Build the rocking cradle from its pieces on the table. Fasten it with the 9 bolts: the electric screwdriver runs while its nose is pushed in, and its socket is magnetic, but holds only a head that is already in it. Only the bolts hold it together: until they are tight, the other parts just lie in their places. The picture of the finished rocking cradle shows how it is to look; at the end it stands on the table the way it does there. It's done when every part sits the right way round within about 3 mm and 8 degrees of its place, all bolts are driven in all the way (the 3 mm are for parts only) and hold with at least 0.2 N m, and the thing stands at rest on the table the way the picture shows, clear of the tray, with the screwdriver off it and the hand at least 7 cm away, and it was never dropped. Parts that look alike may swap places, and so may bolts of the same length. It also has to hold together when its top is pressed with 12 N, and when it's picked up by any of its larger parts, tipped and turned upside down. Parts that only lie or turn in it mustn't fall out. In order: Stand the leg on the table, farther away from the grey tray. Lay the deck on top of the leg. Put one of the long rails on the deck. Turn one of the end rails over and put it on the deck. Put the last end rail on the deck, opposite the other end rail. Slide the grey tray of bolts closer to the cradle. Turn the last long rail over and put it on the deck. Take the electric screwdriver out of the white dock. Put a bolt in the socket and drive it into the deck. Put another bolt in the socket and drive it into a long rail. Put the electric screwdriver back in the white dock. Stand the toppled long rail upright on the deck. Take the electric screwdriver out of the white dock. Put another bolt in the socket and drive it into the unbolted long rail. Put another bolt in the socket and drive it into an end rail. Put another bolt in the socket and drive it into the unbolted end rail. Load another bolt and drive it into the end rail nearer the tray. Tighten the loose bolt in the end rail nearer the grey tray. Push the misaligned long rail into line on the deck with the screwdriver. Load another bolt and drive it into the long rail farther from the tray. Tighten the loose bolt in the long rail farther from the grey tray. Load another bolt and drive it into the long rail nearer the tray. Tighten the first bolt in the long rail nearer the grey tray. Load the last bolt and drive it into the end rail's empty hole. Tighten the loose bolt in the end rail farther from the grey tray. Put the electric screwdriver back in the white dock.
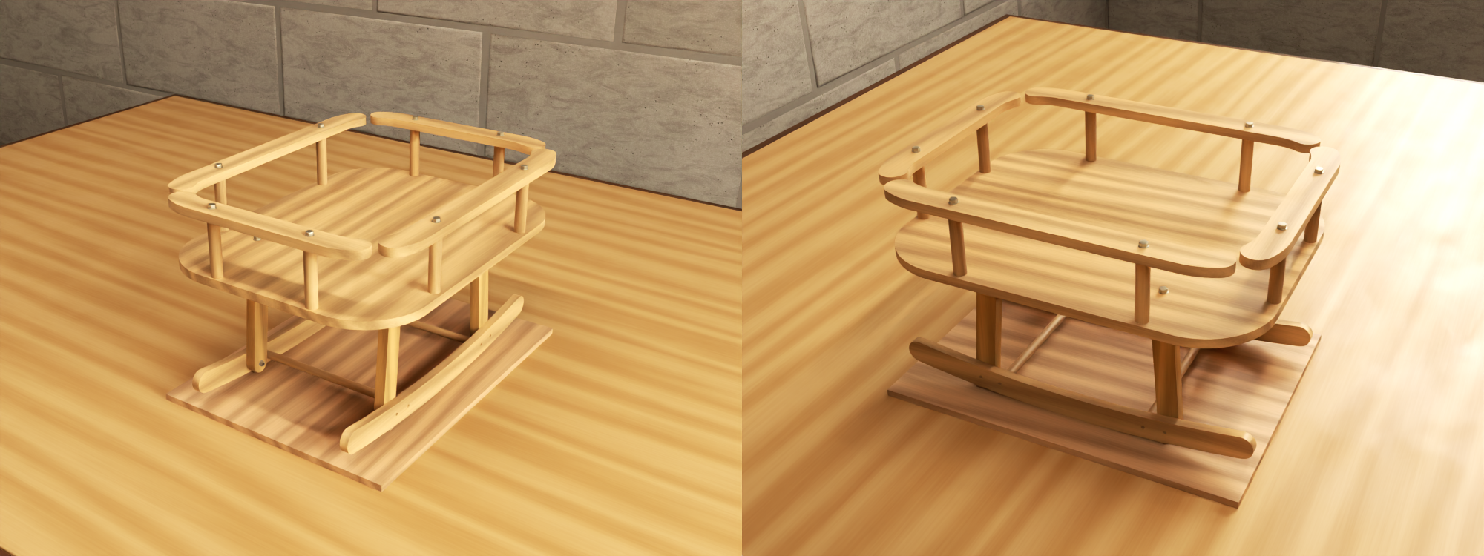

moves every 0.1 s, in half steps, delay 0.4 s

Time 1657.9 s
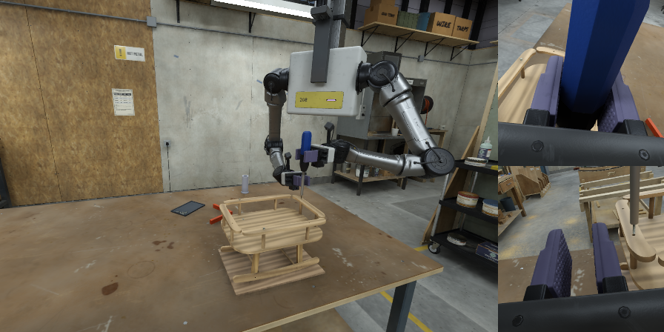C515 R554570467534484407406499466022e535557589 L541539444413501452452500587032e662546451

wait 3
L500500500
hold
L500502500
hold
hold
L501500499
hold
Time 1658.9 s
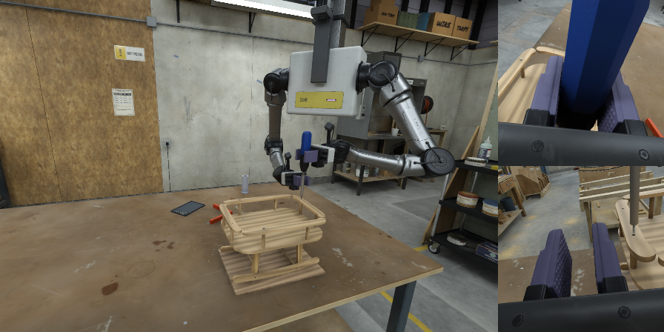C515 R554570467534484407406499466022e535557589 L541539444413501452452500587032e662546451

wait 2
L497500500
hold
L500500500
hold
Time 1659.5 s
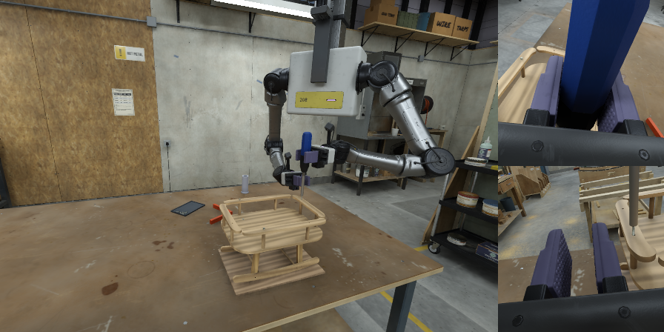C515 R554570467534484407406499466022e535557589 L541540443413501452452500587032e662546452

L500500500
hold
hold
hold
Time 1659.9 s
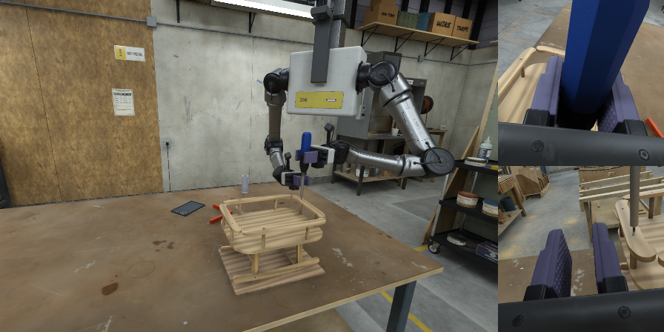C515 R554570467534484407406499466022e535557589 L541540443413501452452500587032e662546452

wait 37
L500496500
L500494500
L501492499
L501492499
hold
hold
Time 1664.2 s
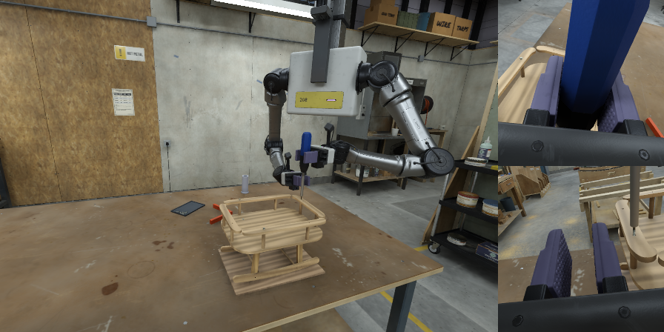C515 R554570467534484407406499466022e535557589 L541540444413501452452500587032e662546452

L499498499
hold
hold
hold
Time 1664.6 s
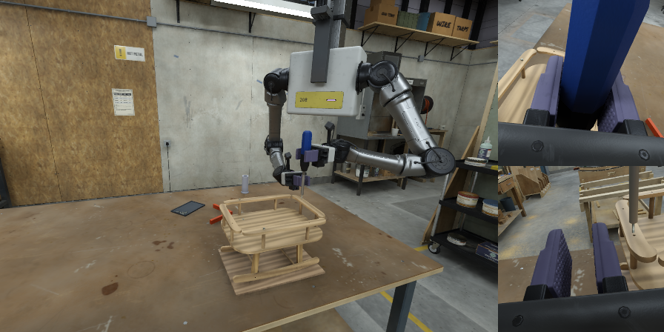C515 R554570467534484407406499466022e535557589 L541539443413501452452500587032e662545451

hold
hold
hold
hold
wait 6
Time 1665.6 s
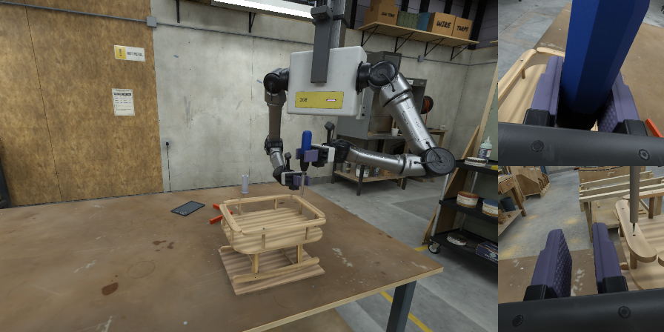C515 R554570467534484407406499466022e535557589 L541539443413501452452500587032e662545451

hold
hold
hold
hold
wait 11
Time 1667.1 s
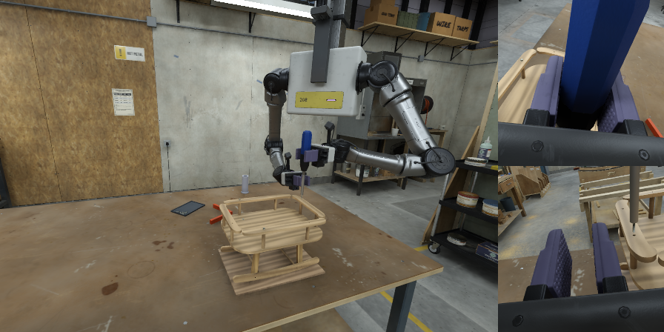C515 R554570467534484407406499466022e535557589 L541539443413501452452500587032e662545451

hold
hold
hold
hold
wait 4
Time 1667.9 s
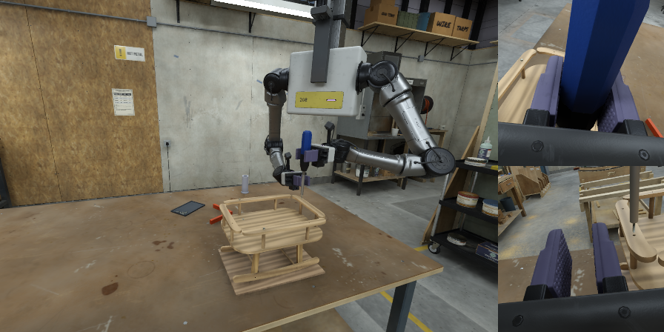C515 R554570467534484407406499466022e535557589 L541539443413501452452500587032e662545451

hold
hold
L500500500
L500502500
L500504500
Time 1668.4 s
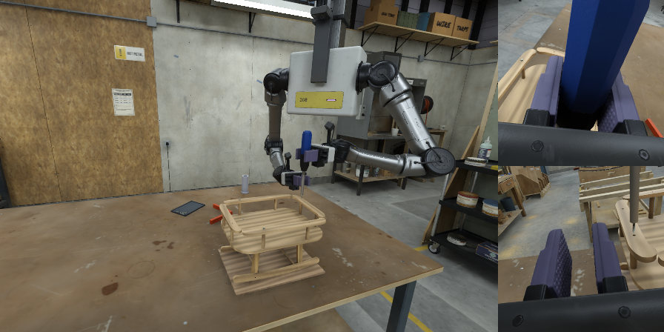C515 R554570467534484407406499466022e535557589 L541539443413501452452500587032e662545451

hold
L499502499
hold
L500500500
L501500501
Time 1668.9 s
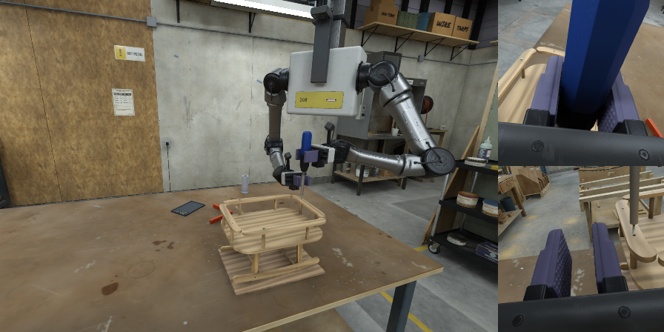C515 R554570467534484407406499466022e535557589 L541539443413501452452500587032e662546451

L500500503
L499500501
L497502500
L500502500
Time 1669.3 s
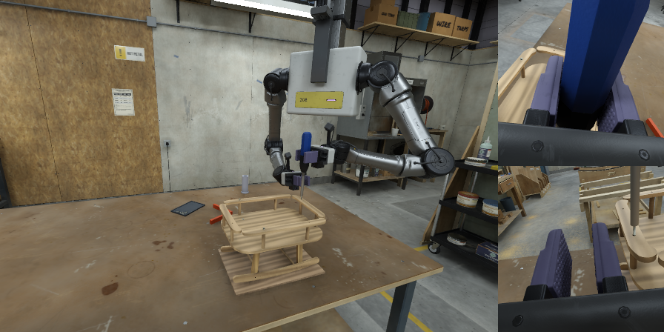C515 R554570467534484407406499466022e535557589 L541540443413501452452500587032e662546451

L501502499
hold
hold
hold
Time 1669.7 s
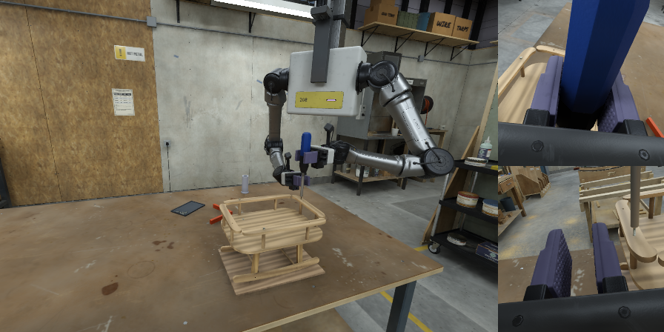C515 R554570467534484407406499466022e535557589 L541540443413501452452500587032e662546452

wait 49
L500500500
L501504499
L499504499
L499502499
L500500497
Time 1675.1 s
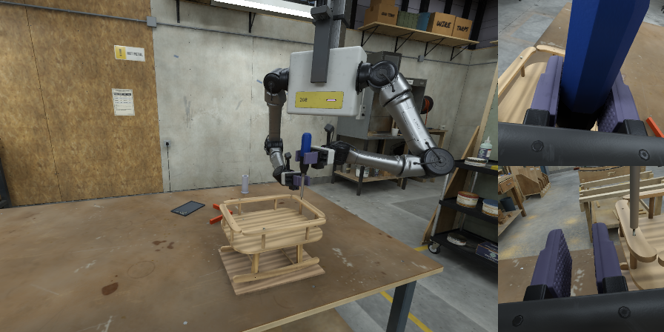C515 R554570467534484407406499466022e535557589 L541541443413501452452500587032e662546452

L503502497
R500500500 L503500500
hold
hold
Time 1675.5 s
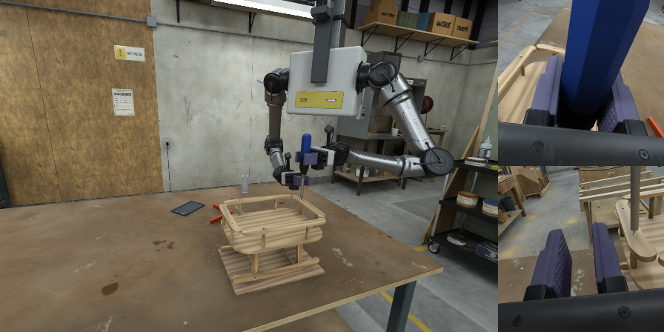C515 R554570467534484407406499466022e535557589 L541542443413501452452500587032e662546452

L499500499
hold
hold
hold
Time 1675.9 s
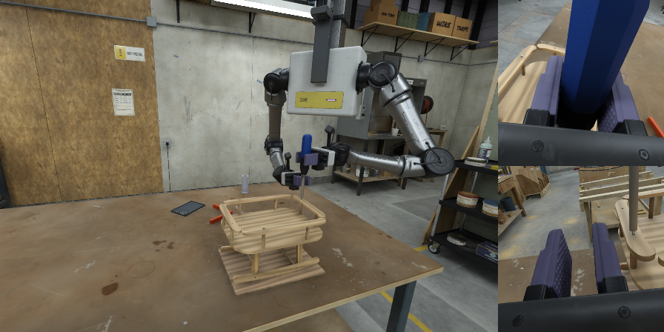C515 R554570467534484407406499466022e535557589 L542542443413501452452500587032e663546452

L500500500
hold
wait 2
L500500500
hold
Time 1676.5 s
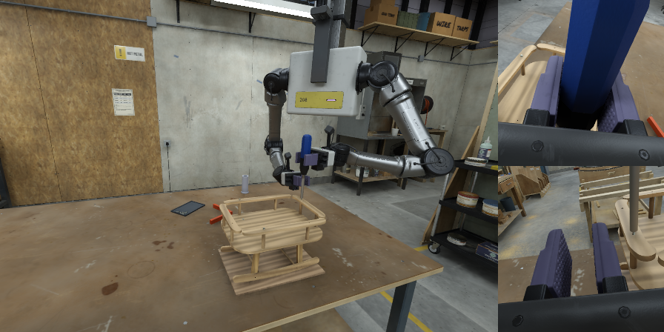C515 R554570467534484407406499466022e535557589 L541542443413501452452500587032e662546452

hold
hold
hold
hold
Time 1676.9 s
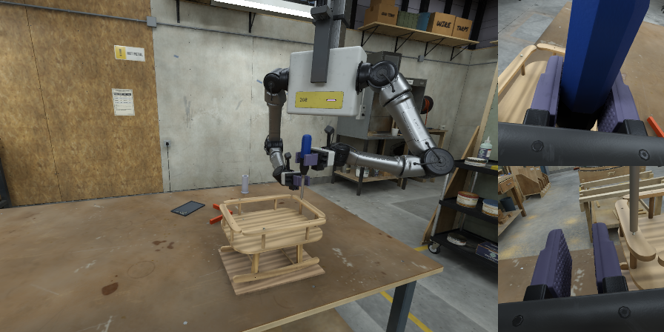C515 R554570467534484407406499466022e535557589 L541542443413501452452500587032e662546452

hold
hold
hold
hold
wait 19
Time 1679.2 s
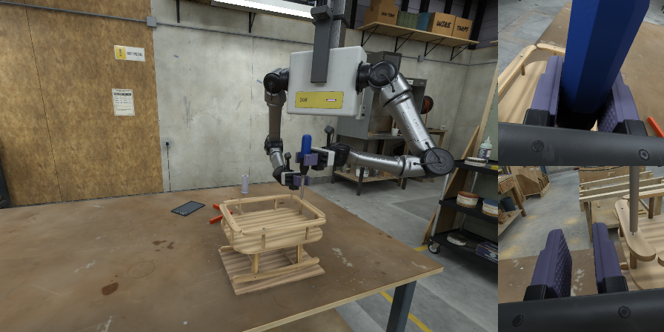C515 R554570467534484407406499466022e535557589 L541542443413501452452500587032e662546452

hold
hold
hold
hold
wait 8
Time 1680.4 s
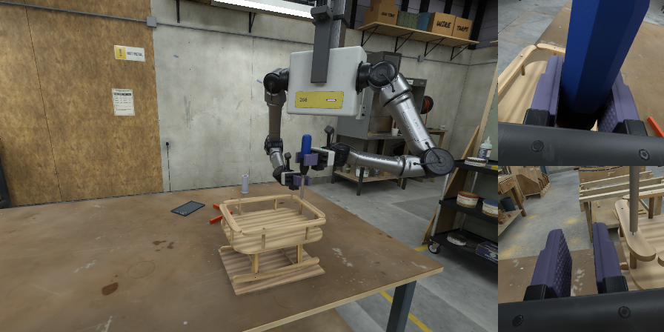C515 R554570467534484407406499466022e535557589 L541542443413501452452500587032e662546452

hold
hold
hold
hold
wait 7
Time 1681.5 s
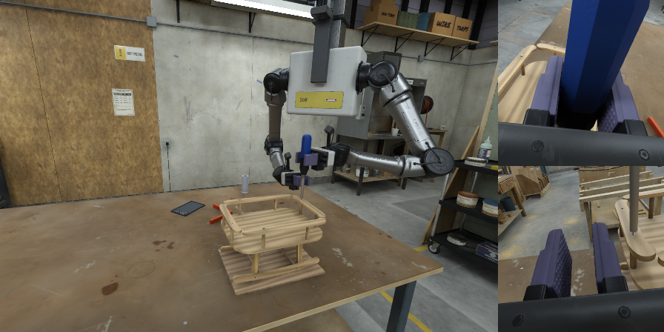C515 R554570467534484407406499466022e535557589 L541542443413501452452500587032e662546452

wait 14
L501502501
L501504501
L501506501
L500506500
hold
hold
hold
L500506500
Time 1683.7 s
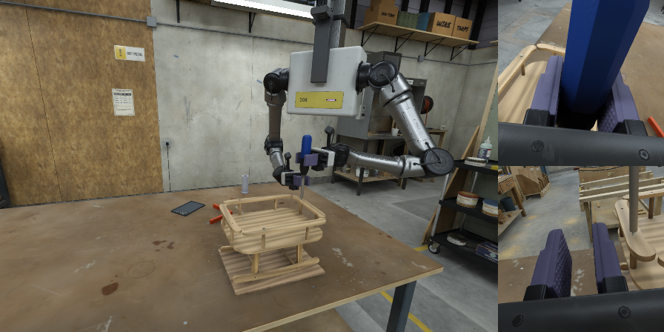C515 R554570467534484407406499466022e535557589 L541542443413500452452500587032e663546453

hold
hold
hold
hold
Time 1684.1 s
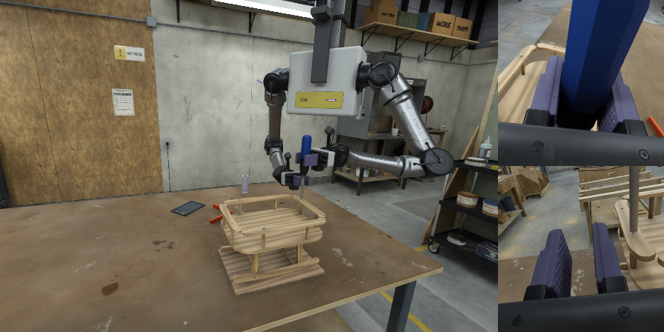C515 R554570467534484407406499466022e535557589 L541543443412501452452500588032e663546453

hold
L499506501
hold
hold
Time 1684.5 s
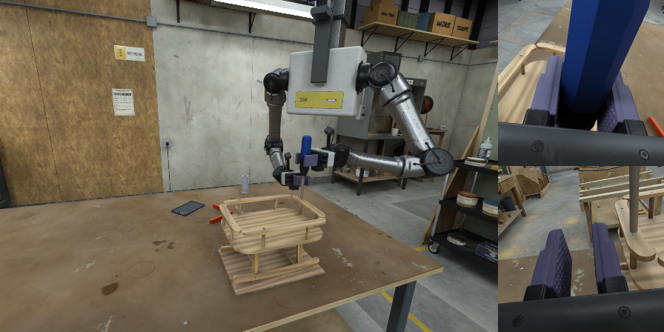C515 R554570467534484407406499466022e535557589 L541543443413501452452500587032e662546453

hold
L501504501
hold
hold
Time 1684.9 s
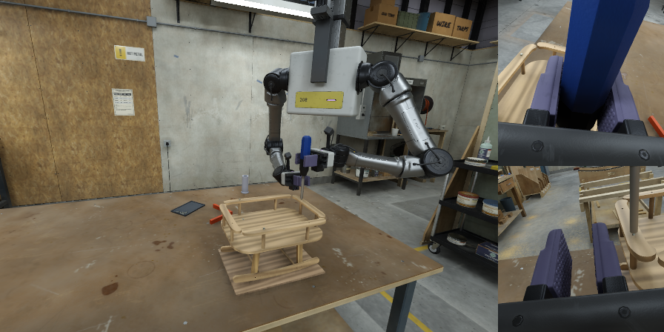C515 R554570467534484407406499466022e535557589 L541543443413501452452501587032e662546453

hold
hold
hold
hold
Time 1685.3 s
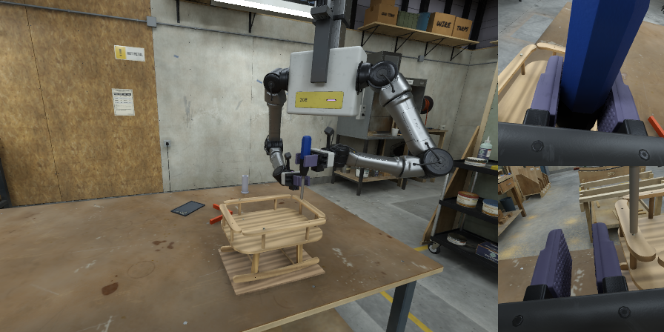C515 R554570467534484407406499466022e535557589 L541543443413501452452501587032e662546453

hold
hold
hold
hold
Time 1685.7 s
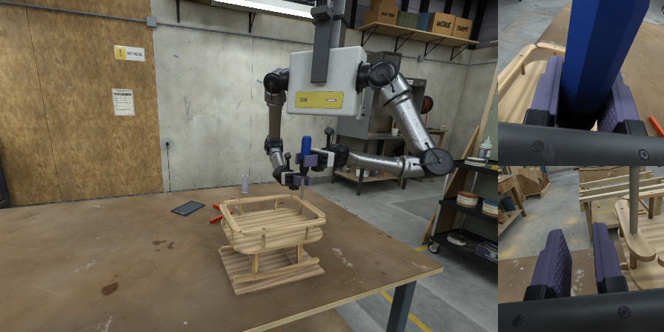C515 R554570467534484407406499466022e535557589 L541543443413501452452501587032e662546453

hold
hold
hold
hold
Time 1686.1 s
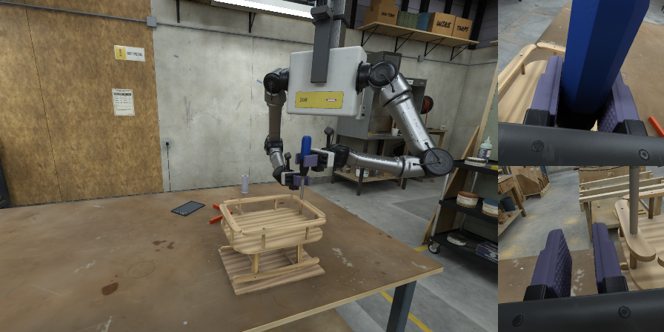C515 R554570467534484407406499466022e535557589 L541543443413501452452501587032e662546453

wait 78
R497498503 L500498500
R488492514503496503500 L500468500501494499500
R475484526507490505500 L500440497500488500500
R454472542514486506500e368478534 L499448499500492500500
R441464551517482509506
R444466551512476519500 L497496500
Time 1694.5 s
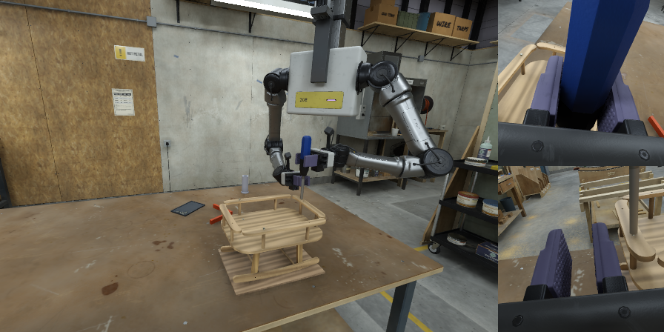C515 R554570467534484407406499466022e535557589 L541543443413501452452500587032e662546453

R452474542504474528500
R467488523494472541500
R480502508484470550500
R484512504481468553500
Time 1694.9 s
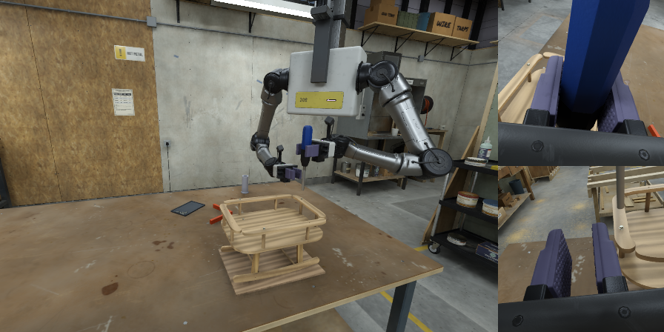C515 R547565474542493409409499458022e510552596 L542535443415501447447500585032e660546451

R480520508481466553500
R470526511482464554500
R461530514484462553500
R454534515486462553500e445458472
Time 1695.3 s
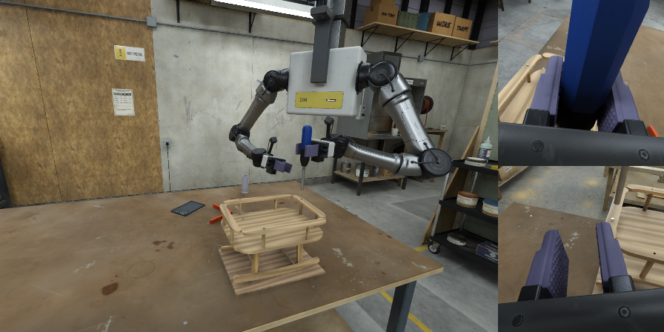C515 R537561482560507421425473440028e482541593 L541534443415501447447500585032e660546451

R444540516489462553500
R433544518489462553500
R427548521492462551500
R424550524495462548500
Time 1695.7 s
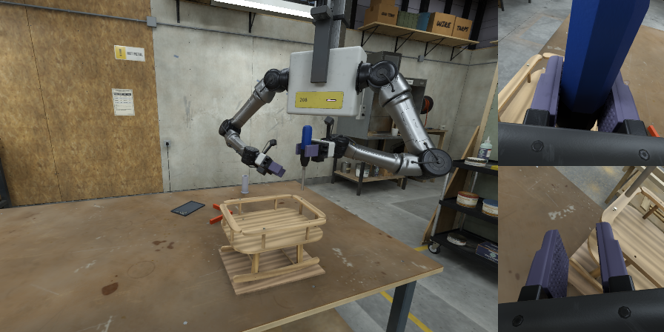C515 R533565484572522434455443431028e469534587 L541534443415501447447500585032e660546451

R418550524498464545500
R413548520500468541500
R410548518500470538500
R409550519500472535500
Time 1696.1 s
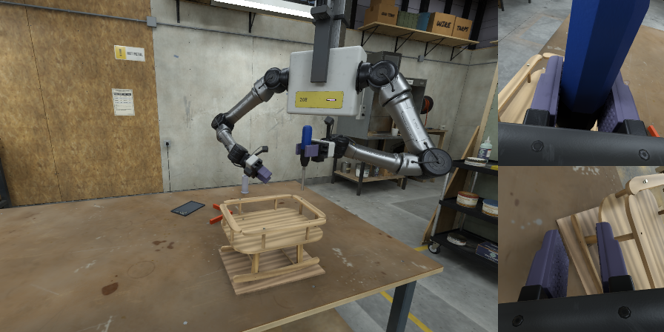C515 R518576488574550455507428431028e460526582 L541535443415501447447500585032e660546451

R409548519501474534500
R410546520504474531500
R411544519506474530500
R413542520506476530500
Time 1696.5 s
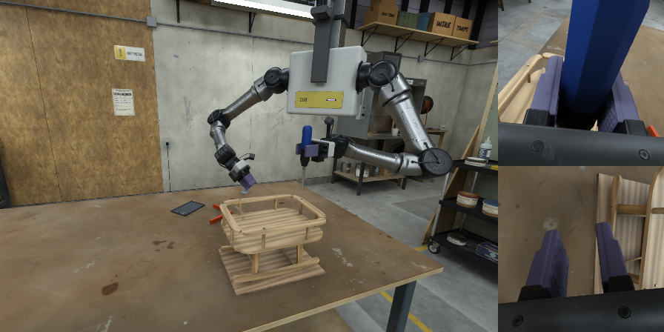C515 R499586493564571471545435439028e455521579 L541534443415501447447500585032e660546451

R410542523504478528500
R407544526506478527500
R407542526507478526500e492496480
R408540525507478526500
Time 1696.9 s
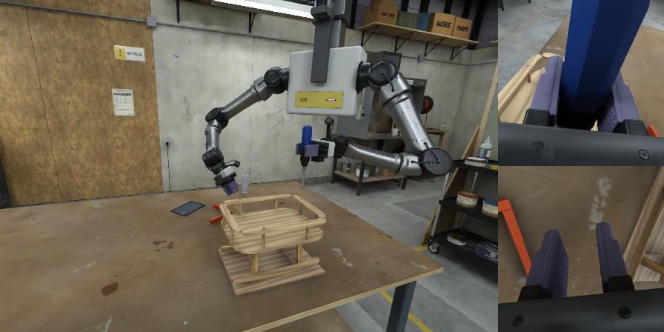C515 R480596497550585485570450449028e453519576 L541534443415501447447500585032e660546451

R407540526510478526500
R408540525512478525500
R409540522510478523500
R411538525512480522500
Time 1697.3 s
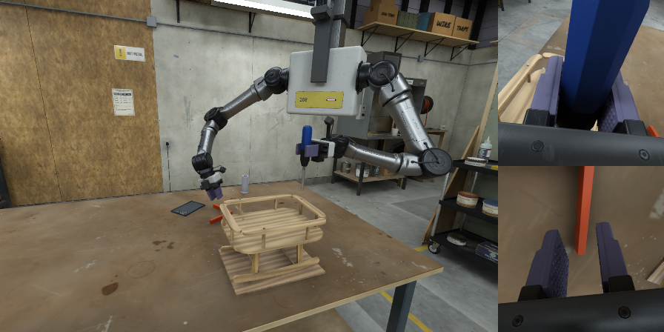C515 R460605503534594496586467460028e452519573 L541535443415501447447500585032e660546451

R418534526513480520500
R437524523512484516500
R455516517508490512500
R478508509
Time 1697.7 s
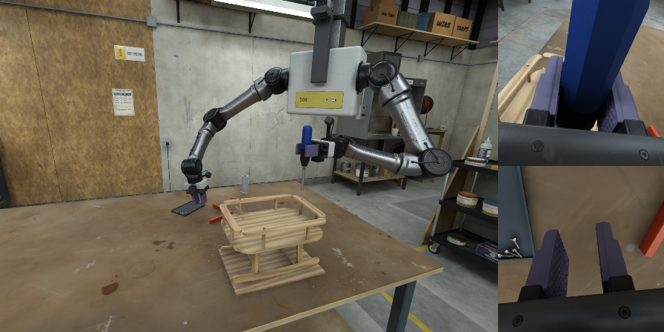C515 R440614508516598507596486474028e452520567 L541534443415501447447500585032e660546451

R494504503500498503500
hold
R500500500
hold
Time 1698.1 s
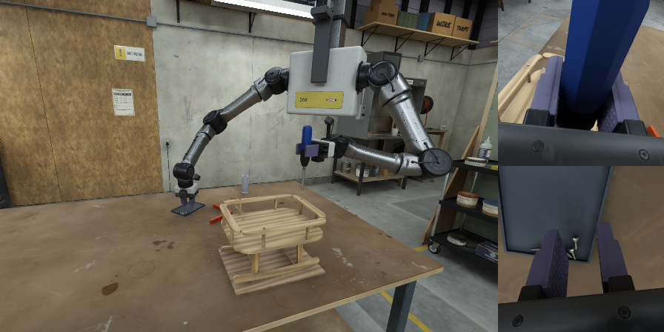C515 R426619513504599517599499485028e453522561 L541534443415501447447500585032e660546451

hold
hold
hold
hold
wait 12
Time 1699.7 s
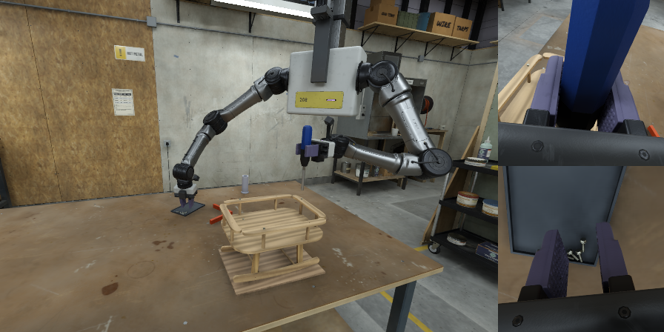C515 R425620514502599517599500486028e453522561 L541534443415501447447500585032e660546451

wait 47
R500500500500500500497
R500508503500502500508
R498516507500504500500
R500522508500504500500
R500520506500504500497
R500512503
hold
hold
R500500500500500500497
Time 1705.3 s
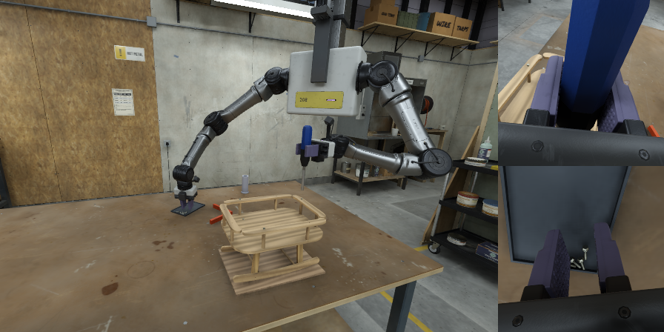C515 R425623515503599517599500483025e454524560 L541534443415501447447500585032e660546451

R500500500
R500500500500500500497
hold
R499500499500500500497
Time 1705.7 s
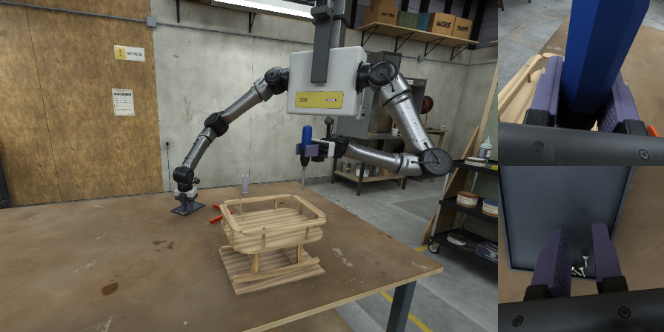C515 R425624515503599517598500482022e455525560 L541534443415501447447500585032e660546451

hold
R500500500500500500497
hold
R500500500
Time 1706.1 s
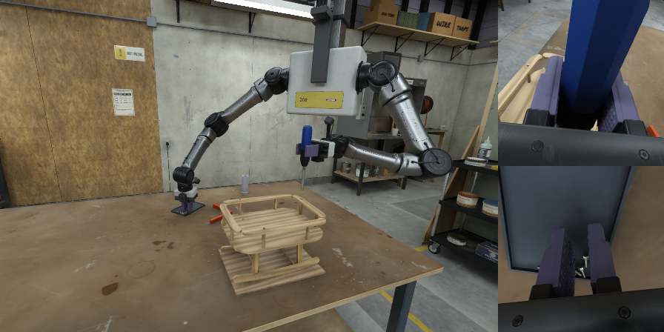C515 R425624515503599517598500482016e455525560 L541534443415501447447500585032e660546451

hold
hold
hold
hold
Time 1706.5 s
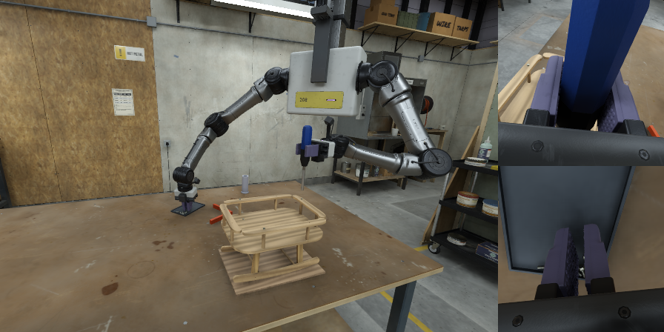C515 R425624515503599517598500482010e455525560 L541534443415501447447500585032e660546451

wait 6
R500502500
R500506500
R500510500
R500510500
R500508500
hold
R501502499500500500497
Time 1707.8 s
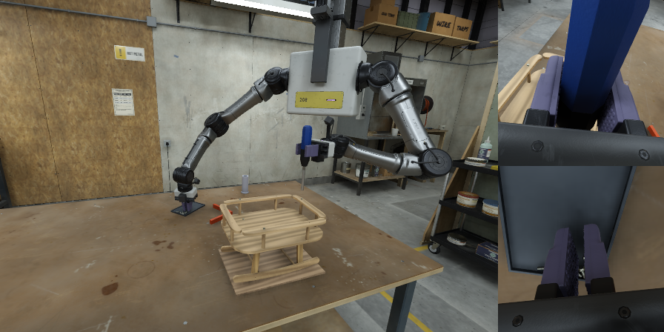C515 R425625515503599517598500482010e455526559 L541534443415501447447500585032e660546451

hold
hold
hold
hold
hold
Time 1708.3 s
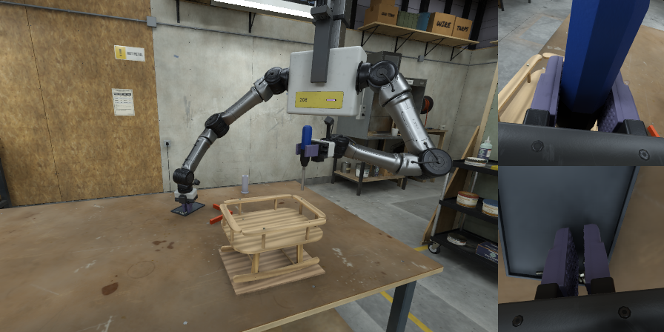C515 R425626516503599517598500482010e456526558 L541534443415501447447500585032e660546451

hold
hold
hold
hold
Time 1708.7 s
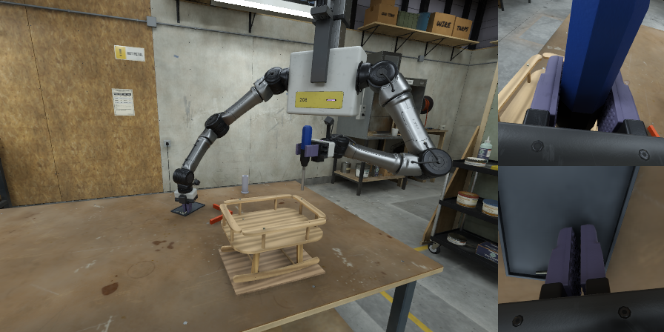C515 R425626515503599517598500482005e456526558 L541535443415501447447500585032e660546451

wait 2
R500500500
R501494501
R504486504500504500500
R506488516500512500500
R509496524500518500500e492488524
R513502529500520500500
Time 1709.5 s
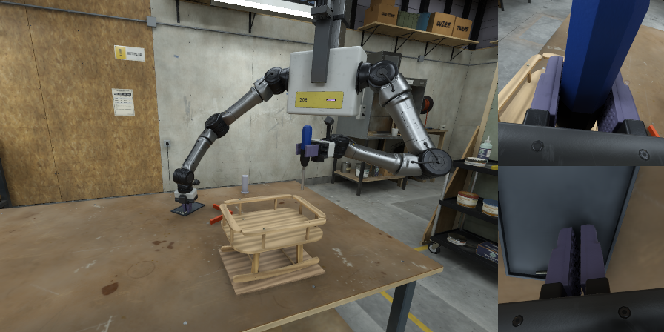C515 R425626515503599517598500482005e456526558 L541535443415501447447500585032e660546451

R512502527500522500500
R512500527500520500500
R509500524500518500500
R505506517500514500500
